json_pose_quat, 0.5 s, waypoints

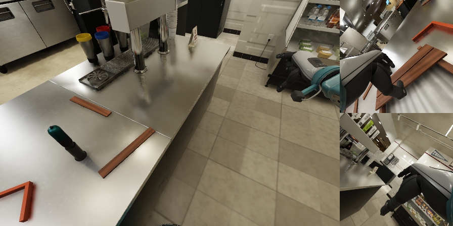R 587 -380 316, 64 0 -77, 77 0 64, 72, tips 15 -12 123, 15 105 124, 6 44 75. L 24 623 77, 10 16 -98, -78 -60 -18, 29, tips 16 -16 107, 16 -78 107, 6 -43 74. Base. Head 0 48. Camera 150 0 592, 67 0 -74, 0 -100 0
{"right": {"position": [0.587, -0.380, 0.316], "rotation": [0.243, 0.665, 0.664, 0.241], "gripper": 0.072, "thumb": [0.015, -0.012, 0.123], "index": [0.015, 0.105, 0.124], "middle": [0.006, 0.044, 0.075]}, "left": {"position": [0.024, 0.623, 0.077], "rotation": [0.093, -0.895, 0.435, -0.010], "gripper": 0.029, "thumb": [0.016, -0.016, 0.107], "index": [0.016, -0.078, 0.107], "middle": [0.006, -0.043, 0.074]}, "base": [0.000, 0.000, 0.000], "head": [-0.001, 0.839]}

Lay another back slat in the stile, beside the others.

{"right": {"thumb": [0.015, -0.012, 0.124], "index": [0.015, 0.106, 0.124], "middle": [0.006, 0.044, 0.074]}, "left": {"position": [0.220, 0.616, 0.094], "rotation": [0.050, -0.743, 0.668, -0.008]}}
